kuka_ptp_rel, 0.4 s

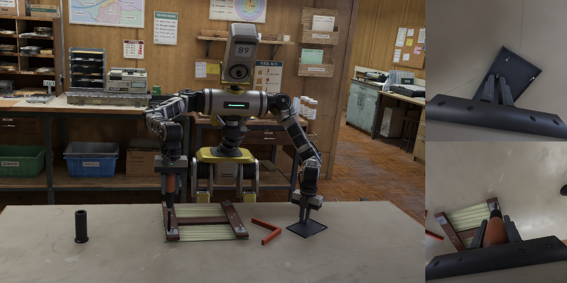R joints 83 33 -75 50 79 -95 16, 589 -310 961, 0 1 -100, 0 -100 -1, 34. L joints 32 27 -32 83 -142 99 164, 477 240 779, 0 0 -100, 65 76 0, 10. Torso joints 423. Base. Camera 1874 -374 1515, -95 15 -28, 14 99 6

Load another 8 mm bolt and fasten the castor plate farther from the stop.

R: PTP_REL {A1 -0.80, A2 0.28, A3 0.03, A4 0.48, A5 -0.19, A6 0.62, A7 0.17}
R: GRIP(24.7)
L: PTP_REL {A1 -0.02, A2 -0.23, A3 -0.20, A4 -1.21, A5 -0.20, A6 -1.00, A7 -0.49}
